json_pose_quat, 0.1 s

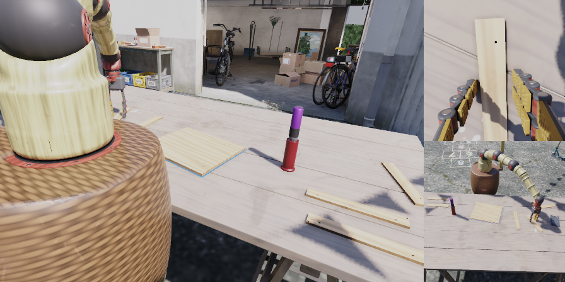R 645 542 25, 0 0 -100, -46 89 0, 52. Base. Camera -222 -411 437, 82 41 -41, 46 -89 4
{"arm": {"position": [0.645, 0.542, 0.025], "rotation": [0.001, 0.238, -0.971, 0.001], "gripper": 0.052}, "base": [0.000, 0.000, 0.000]}

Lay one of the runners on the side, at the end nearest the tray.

{"arm": {"position": [0.646, 0.541, 0.023], "rotation": [0.000, 0.238, -0.971, 0.001]}}
